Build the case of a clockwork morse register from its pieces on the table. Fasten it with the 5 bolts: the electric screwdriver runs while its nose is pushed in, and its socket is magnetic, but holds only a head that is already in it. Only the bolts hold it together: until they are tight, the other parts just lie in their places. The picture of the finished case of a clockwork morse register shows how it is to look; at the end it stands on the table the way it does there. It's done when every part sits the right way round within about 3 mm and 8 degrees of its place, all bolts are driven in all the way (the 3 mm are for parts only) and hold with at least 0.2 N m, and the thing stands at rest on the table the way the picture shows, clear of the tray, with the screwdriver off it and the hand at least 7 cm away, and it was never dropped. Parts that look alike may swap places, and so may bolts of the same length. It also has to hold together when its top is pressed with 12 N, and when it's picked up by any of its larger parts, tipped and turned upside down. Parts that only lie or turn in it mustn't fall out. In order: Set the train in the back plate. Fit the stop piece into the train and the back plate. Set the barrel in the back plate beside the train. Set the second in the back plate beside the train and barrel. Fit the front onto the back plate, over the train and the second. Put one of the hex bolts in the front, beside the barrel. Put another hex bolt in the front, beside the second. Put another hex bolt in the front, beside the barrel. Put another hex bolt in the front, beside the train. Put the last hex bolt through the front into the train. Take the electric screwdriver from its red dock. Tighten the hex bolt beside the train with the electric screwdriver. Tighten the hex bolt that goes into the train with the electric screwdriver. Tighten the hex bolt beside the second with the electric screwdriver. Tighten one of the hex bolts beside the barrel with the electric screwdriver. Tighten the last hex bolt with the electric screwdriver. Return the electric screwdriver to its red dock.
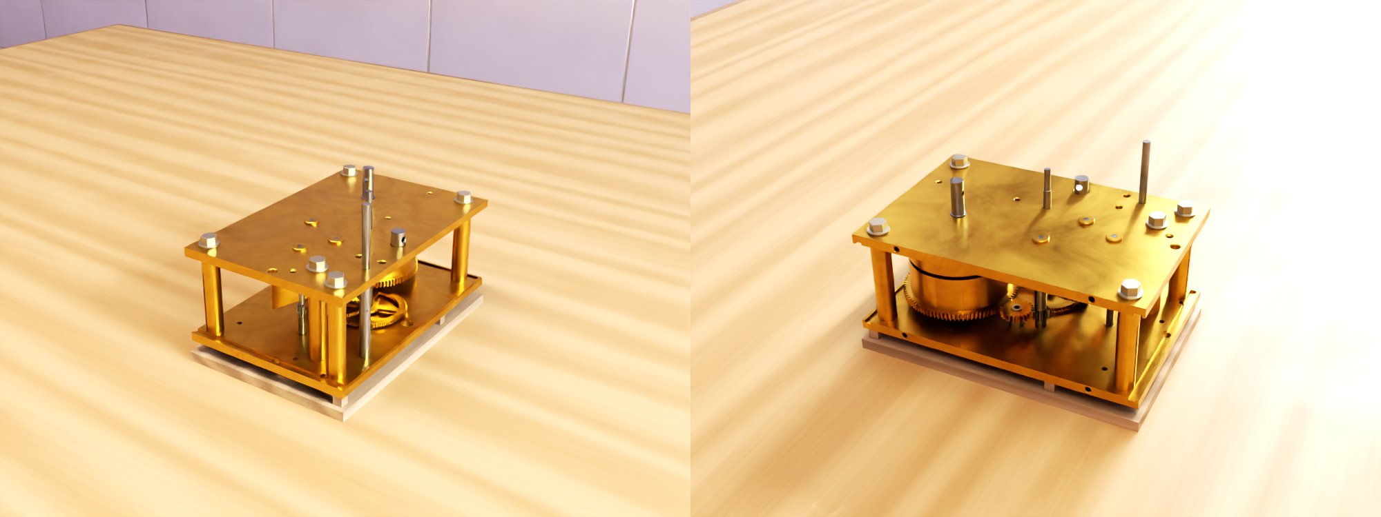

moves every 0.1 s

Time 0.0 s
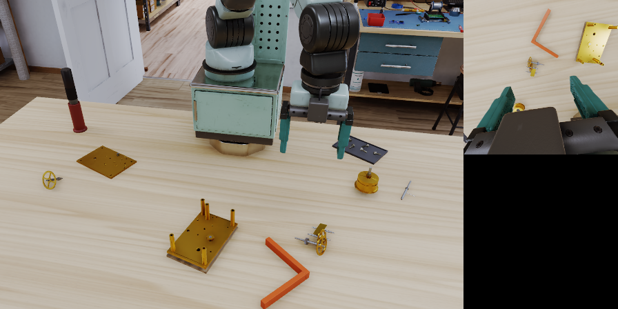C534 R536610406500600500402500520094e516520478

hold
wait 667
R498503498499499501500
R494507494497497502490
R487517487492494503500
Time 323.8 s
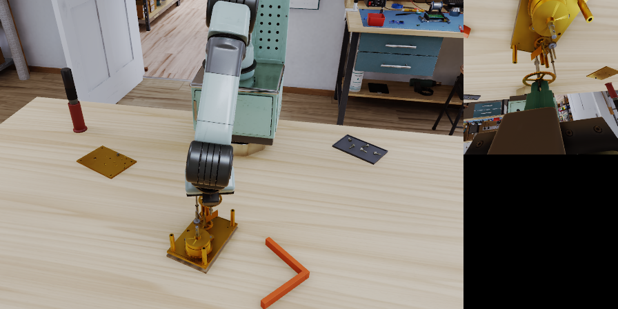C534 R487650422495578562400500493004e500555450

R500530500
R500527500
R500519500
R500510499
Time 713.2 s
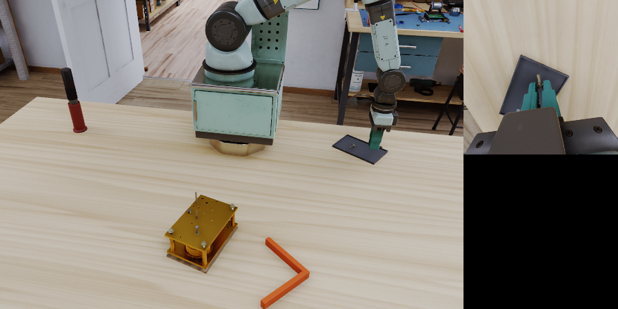C534 R611677511500600500485500401011e576545518

R496492496500499502500
R487489489499498505500
R476491479497497508500
R466494472496497511500
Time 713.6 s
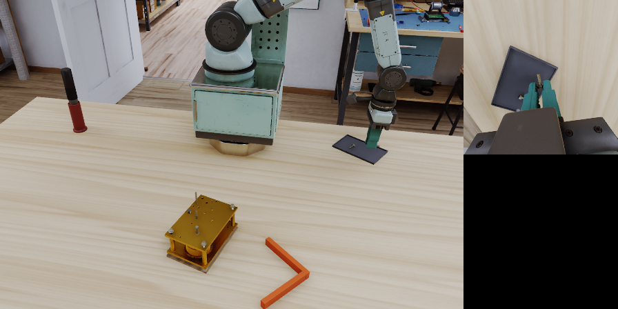C534 R605673506493600498488497401011e574541517

R460495466496496513500
R457495465497495514500
R455495466497495514500
R454495468497495513500
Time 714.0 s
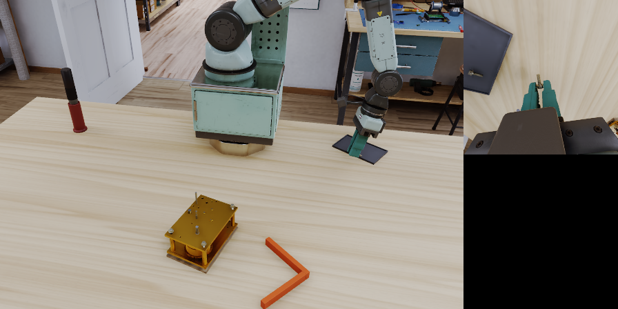C534 R586671491474596492496491400011e572540513

R453493468497495514500
R454492469497496514500
R454492469497496514500
R453493469497496515500
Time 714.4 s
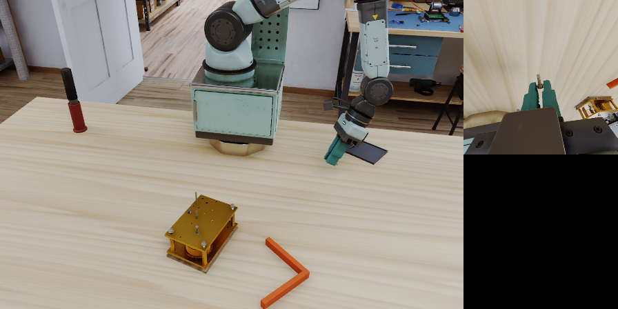C534 R565668477455588486505487401011e571540509

R453493471497496515500
R453494473498496514500
R452495475498496514500e506512496
R451493475498496514500
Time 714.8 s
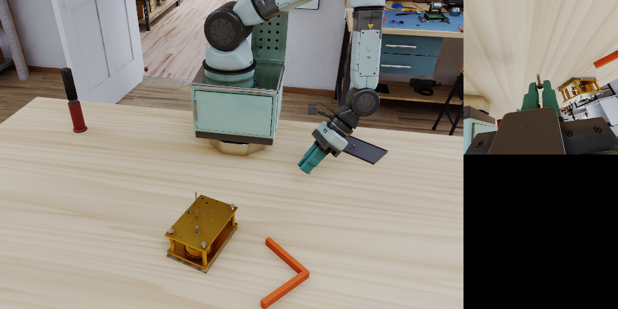C534 R544665465438576480514486402011e572545506

R452491476499496515500
R450491476499496515500
R450493478499497514500
R449494479499497515500
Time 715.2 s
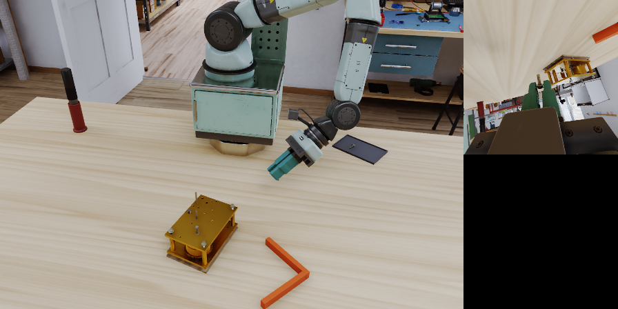C534 R522661454424560476522489403011e575552502

R451494479499497515500e511531494
R450493479499497515500
R451492481499497515500
R451491482499498516500
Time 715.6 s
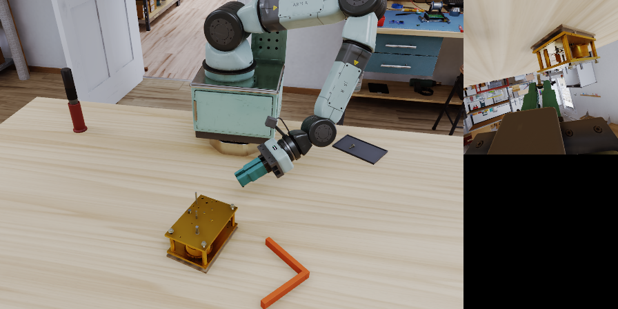C534 R500658446414542472528494404011e578566498

R451491483500498516500
R459496486500498513500
R468503489500498510500
R480508493500499507500
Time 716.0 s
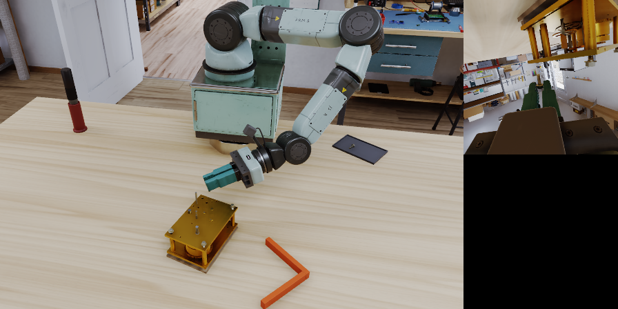C534 R482656439408523470531500405011e579583493

R490510497
R498507499
R500503500
hold
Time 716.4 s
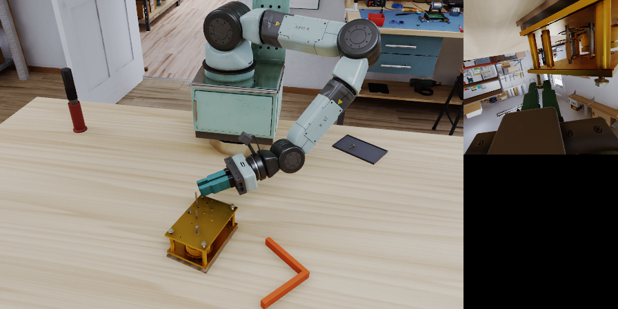C534 R479659438407521469532501405011e578588491

hold
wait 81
R500501499
R499501499
R499502500
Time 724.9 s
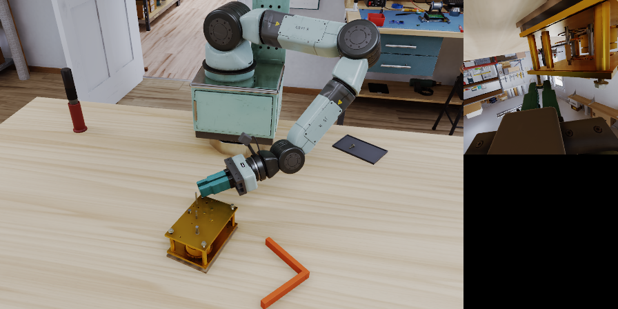C534 R479660438407521469531501405011e578588491

hold
R500502500
R500502499
R500503499
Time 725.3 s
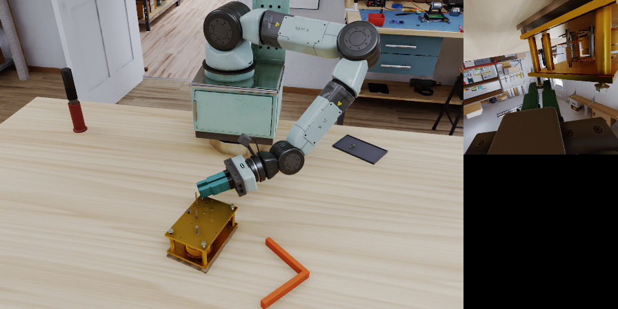C534 R479660438407521469531501405011e578589491

R500503500
R500504500
R500503500
R500503500
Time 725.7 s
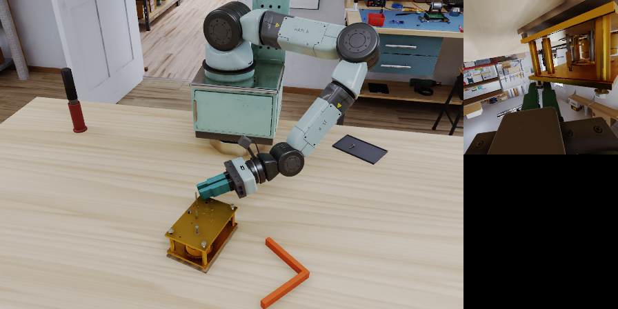C534 R479662438407521469532501405011e578590490

R500503500
hold
hold
hold
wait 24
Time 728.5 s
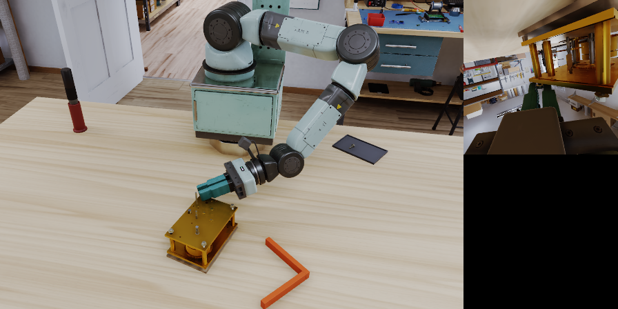C534 R479662438407521469532501405011e578591490

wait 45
R500500500500500500514
R500500500500500500505
hold
hold
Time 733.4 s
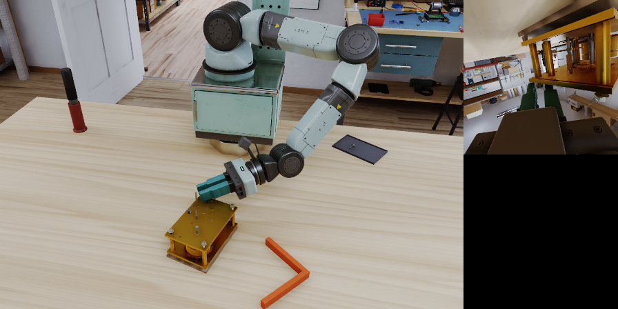C534 R479662438407521469532501405016e578591490

hold
hold
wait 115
R500499500
R501494500499500500500
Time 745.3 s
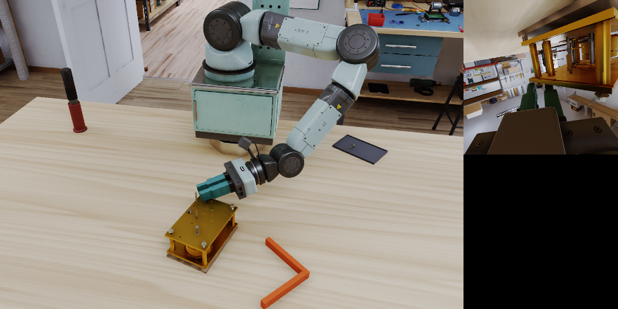C534 R479662438407521469531501405016e578591490

R505489500497501498500
R515484502494502494500
R524484504489503489500
R533492506485506485500
